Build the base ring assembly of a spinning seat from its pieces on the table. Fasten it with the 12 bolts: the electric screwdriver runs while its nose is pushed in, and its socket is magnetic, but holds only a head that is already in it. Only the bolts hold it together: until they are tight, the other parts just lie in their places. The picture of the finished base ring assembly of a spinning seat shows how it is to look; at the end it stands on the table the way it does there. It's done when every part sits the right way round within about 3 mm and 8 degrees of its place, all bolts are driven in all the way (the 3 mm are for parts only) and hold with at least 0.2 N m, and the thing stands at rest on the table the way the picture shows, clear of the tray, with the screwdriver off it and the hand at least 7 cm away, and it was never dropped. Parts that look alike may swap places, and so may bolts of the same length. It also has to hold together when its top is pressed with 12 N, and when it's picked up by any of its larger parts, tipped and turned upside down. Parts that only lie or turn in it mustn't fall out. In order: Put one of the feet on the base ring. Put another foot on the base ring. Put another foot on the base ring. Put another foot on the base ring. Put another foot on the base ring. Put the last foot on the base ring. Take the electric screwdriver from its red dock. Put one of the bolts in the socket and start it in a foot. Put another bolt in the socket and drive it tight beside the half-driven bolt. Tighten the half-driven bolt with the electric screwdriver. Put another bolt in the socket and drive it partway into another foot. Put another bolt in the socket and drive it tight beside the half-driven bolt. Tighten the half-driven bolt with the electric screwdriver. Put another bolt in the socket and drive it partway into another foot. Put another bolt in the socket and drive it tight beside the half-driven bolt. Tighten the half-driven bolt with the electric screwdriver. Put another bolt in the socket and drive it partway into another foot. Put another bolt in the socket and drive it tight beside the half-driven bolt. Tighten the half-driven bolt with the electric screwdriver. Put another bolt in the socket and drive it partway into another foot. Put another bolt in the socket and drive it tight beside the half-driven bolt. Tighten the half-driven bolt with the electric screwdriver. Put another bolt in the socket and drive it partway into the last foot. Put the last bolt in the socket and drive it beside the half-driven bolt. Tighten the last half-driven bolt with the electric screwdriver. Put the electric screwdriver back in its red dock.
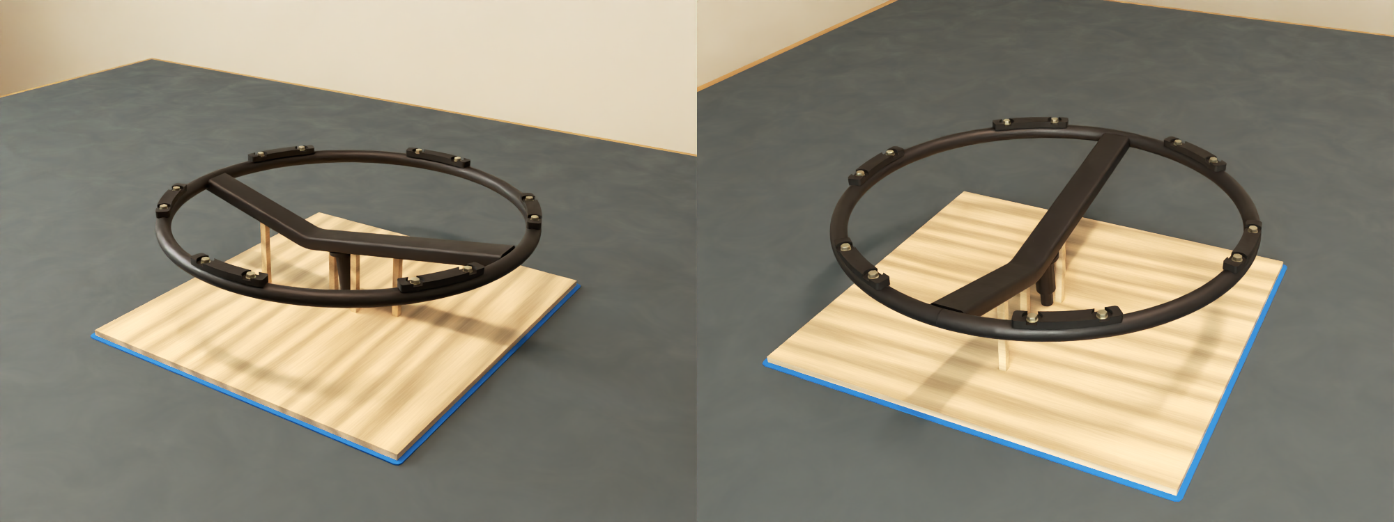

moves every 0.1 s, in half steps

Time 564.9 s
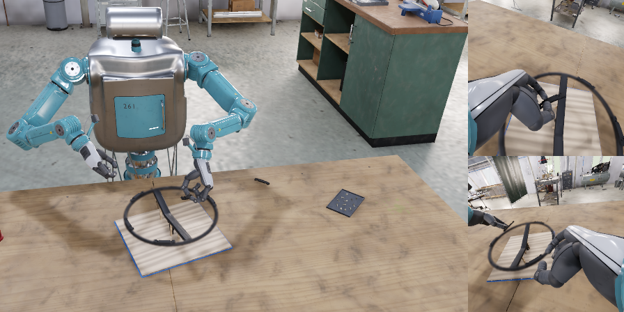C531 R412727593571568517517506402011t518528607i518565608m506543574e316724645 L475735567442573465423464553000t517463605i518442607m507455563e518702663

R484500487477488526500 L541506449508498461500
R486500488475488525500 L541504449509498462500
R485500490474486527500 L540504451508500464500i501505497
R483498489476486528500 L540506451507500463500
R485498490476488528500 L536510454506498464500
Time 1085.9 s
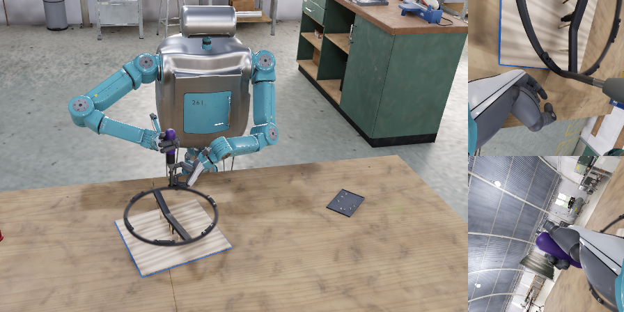C531 R469697601588460474472500404000t566596578i521530577m505527564e370704657 L452748621400503505499407536004t518467606i518439608m506457574e544737685

R502484501501500503500
R500486500
R500488500
R502488501
R500488500
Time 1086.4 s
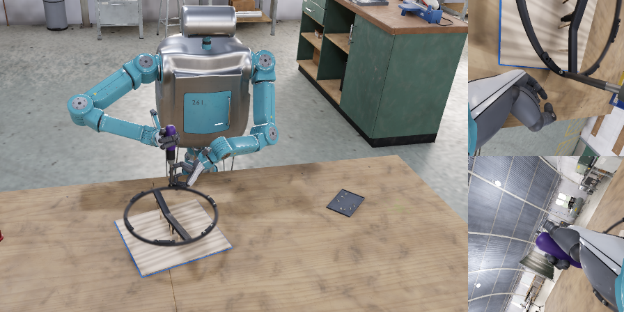C531 R469693601588460474472500404000t566596578i521530577m505527564e369702657 L452748621400503505499407537004t518467606i518439608m506457574e544736685

R500486500
R500488500
hold
hold
hold
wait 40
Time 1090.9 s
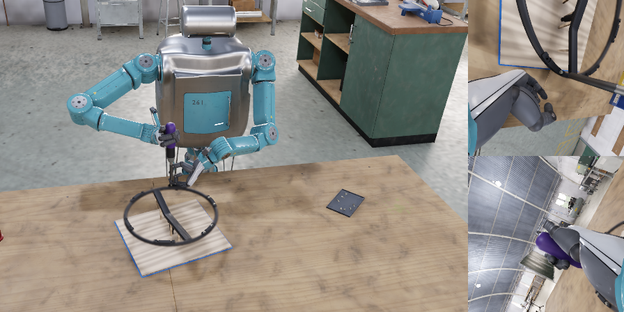C531 R469691601588460474472500404000t566596578i521530577m505527564e369702657 L452748621400503505499407536004t518467606i518439608m506457574e544736685

R500494500 L502500501501500498500
R500488500 L506498501501502494500
R500478500 L516498504501504485500
R500470500 L526498507503506477500
R501468503 L539498508506508472500
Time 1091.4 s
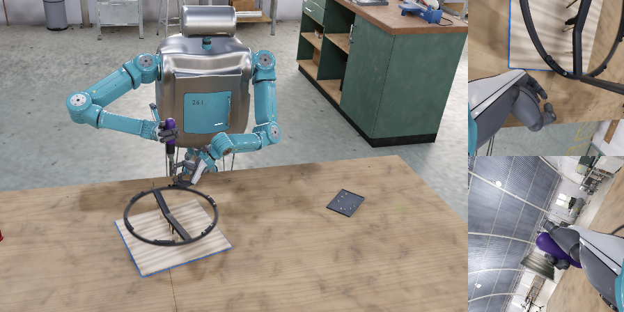C531 R469686601588460474472500404000t566596578i521530577m505527564e368700657 L456748622402516508488407535004t518467606i518439608m506457574e546734683

R501472503 L551500507507508465500
R500482500 L564502503508506461500
L573504499508502461500
L583506495508500461500
R500498500 L589508491508500461500
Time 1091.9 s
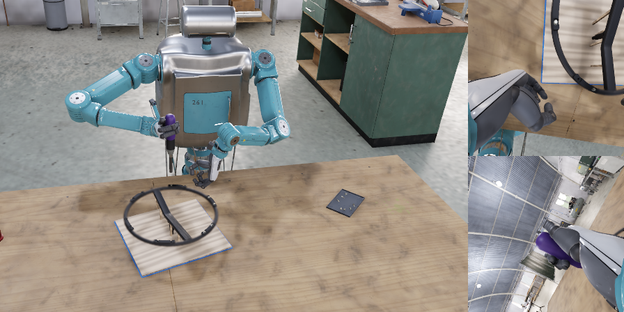C531 R469683601588460474472500404000t566596578i521530577m505527564e368698656 L475751622413548512457414528004t518467606i518439608m506457574e553726676

L597508489507496463500
L604510488507494463500e552456483
L607510487507492465500e556450485
L609510488506492467500
L605510491505490469500
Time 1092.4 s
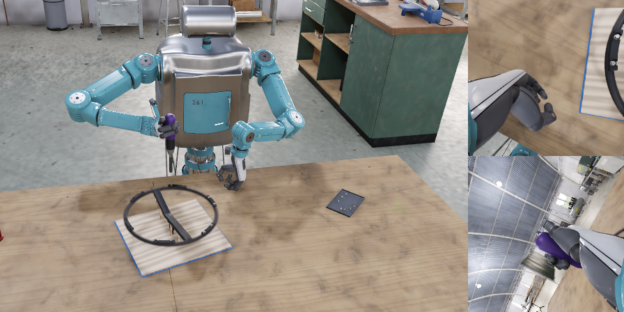C531 R469683601588460474472500404000t566596578i521530577m505527564e368698657 L504754620431572511431431520004t518467606i518439608m506457574e566716673

L605510491505488469500
L606510489505488471500
L607510492504488472500e537476507
L607508492504486472500
L607508492504484472500e537468504
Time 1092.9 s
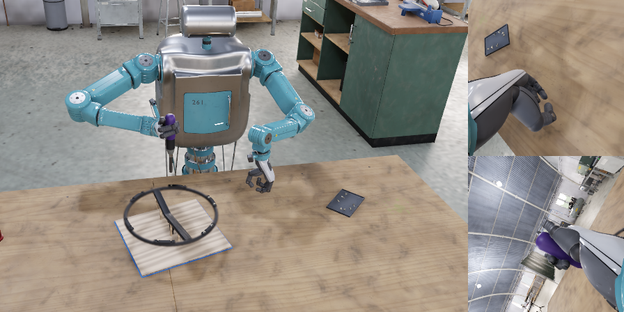C531 R469683601588460474472500404000t566596578i521530577m505527564e368698657 L534757617451587507413451507004t518467606i518439608m506457574e576710675

L606508494504484472500
L605504495503484474500e532472508
L605504500502482476500
L606506503502482476500
L605510507504480475500
